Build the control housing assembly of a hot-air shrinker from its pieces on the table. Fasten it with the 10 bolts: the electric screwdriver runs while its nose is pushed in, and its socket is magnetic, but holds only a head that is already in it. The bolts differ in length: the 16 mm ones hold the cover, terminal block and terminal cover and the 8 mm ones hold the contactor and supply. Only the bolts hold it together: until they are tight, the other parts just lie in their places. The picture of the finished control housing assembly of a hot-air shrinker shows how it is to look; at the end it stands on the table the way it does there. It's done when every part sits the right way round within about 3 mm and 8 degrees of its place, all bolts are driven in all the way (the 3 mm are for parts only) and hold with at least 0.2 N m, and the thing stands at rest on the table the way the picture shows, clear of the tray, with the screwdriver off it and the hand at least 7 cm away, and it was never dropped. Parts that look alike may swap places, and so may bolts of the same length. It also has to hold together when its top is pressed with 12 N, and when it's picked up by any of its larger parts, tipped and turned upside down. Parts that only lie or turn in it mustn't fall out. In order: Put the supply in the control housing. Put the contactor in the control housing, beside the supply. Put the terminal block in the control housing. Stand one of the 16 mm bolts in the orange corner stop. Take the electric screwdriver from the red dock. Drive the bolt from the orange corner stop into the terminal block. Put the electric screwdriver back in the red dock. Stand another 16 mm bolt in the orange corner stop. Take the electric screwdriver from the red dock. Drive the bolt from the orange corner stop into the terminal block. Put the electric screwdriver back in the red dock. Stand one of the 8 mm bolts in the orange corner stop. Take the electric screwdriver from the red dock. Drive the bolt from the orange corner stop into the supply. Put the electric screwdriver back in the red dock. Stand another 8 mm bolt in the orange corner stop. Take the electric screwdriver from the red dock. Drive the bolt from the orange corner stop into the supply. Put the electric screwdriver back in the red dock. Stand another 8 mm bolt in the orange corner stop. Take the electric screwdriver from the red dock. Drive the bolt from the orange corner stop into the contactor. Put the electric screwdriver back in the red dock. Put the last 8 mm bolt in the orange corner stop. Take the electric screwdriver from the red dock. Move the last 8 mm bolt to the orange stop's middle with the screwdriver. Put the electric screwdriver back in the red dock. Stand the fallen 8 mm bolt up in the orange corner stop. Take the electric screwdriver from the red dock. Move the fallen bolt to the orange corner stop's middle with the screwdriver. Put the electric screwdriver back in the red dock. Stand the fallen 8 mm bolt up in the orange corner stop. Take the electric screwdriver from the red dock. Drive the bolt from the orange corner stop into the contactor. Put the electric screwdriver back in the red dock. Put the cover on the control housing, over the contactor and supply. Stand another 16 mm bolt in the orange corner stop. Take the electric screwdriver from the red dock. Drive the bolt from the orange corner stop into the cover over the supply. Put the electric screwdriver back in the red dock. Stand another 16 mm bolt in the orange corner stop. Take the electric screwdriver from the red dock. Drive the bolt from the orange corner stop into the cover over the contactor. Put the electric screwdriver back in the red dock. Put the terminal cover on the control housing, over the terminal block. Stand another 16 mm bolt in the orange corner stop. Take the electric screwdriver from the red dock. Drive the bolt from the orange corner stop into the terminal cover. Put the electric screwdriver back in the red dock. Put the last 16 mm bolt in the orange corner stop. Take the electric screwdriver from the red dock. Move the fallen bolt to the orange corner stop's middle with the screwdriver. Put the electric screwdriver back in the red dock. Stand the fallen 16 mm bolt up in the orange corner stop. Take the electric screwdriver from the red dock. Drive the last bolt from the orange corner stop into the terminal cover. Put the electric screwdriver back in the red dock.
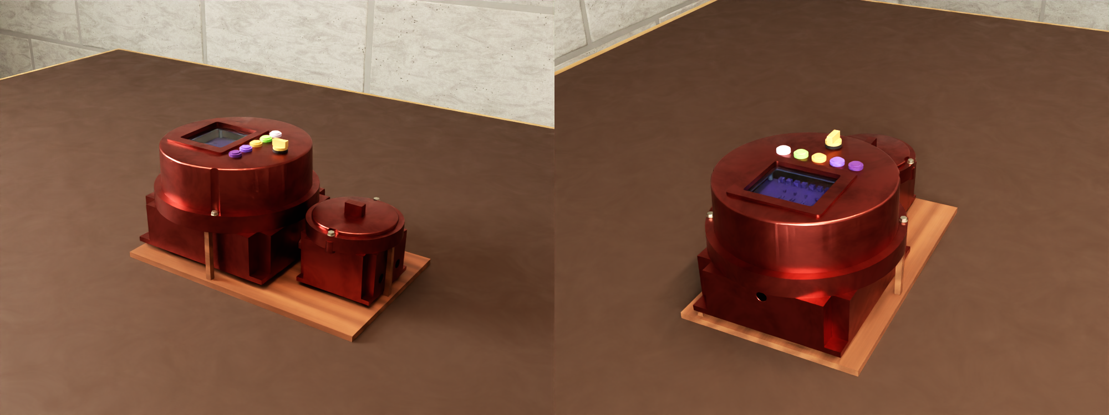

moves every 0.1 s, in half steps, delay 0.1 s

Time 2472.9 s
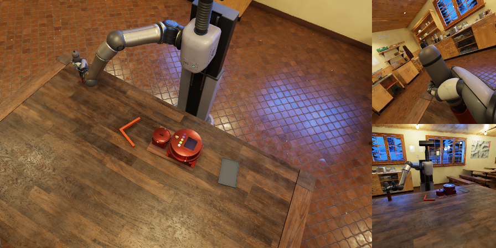C558 R365754498407518531532501595000t514539602i517546604m504545603r489545602e441689471

hold
hold
hold
hold
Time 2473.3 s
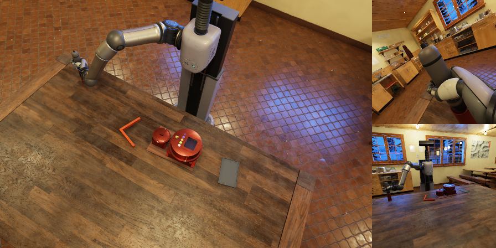C558 R365754498407519531532501595000t513539602i517546604m504545603r489544602e441688471

Ri500492496
hold
Rt502507498
hold
hold
hold
Rt503508497
Ri499493498
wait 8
Ri499492496
hold
hold
hold
hold
Ri500492497
hold
hold
hold
R504498502501500502500t502505498i499495498
Rt500501500i500499500
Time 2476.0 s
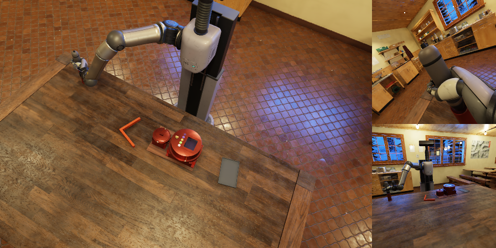C558 R365754498407519531532501595000t513539602i518546604m504545603r489544602e441688471

Rt500499500i500501500m500501500r500501500
Rt500498500i500502500m500503500r500503500
Rt500497500i500503500m500504500r500504500
Rt500493500i500506500m500506500r500508500
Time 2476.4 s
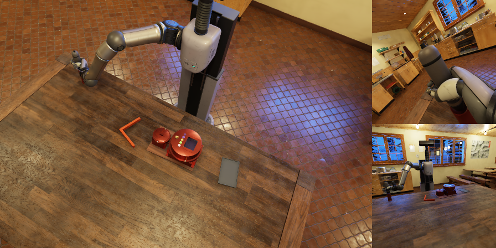C558 R365754498407518532532500595000t513536603i518548604m504547603r489546602e441689471

Rt500486501i500512501m500509501r500511500
Rt499485501m500508501
Rt499491502i500505501m500506502r500506501
Ri500500501
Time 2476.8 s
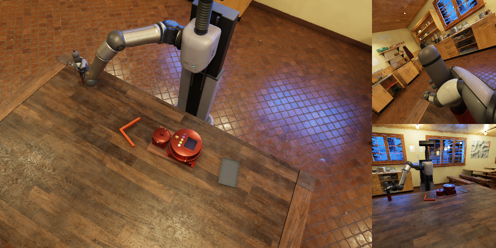C558 R365754498407518532532500595022t513523604i518559605m504556604r489557602e441689471

Rt500494501i499504501m500507501r500507500
Rt500490500i499509500m500511500r500510500
Rr500509500
hold
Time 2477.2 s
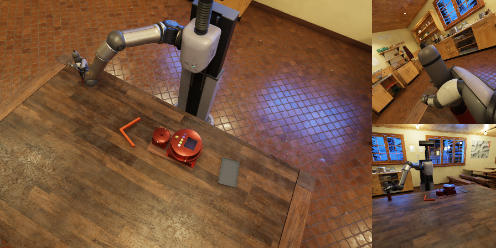C558 R365754498407518532532500595037t512515605i517565606m504565605r489565602e441689471

hold
hold
Rt500495500i500504500m500504500r500505500
Rt500487500i500513500m500513500r500513500
Rm500512500
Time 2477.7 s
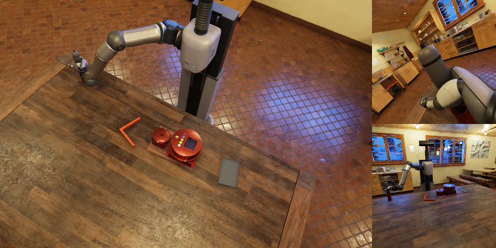C558 R365754498407518531532500595046t512510605i517569605m504569605r489569602e441689471

hold
hold
hold
R506498499
R518498496
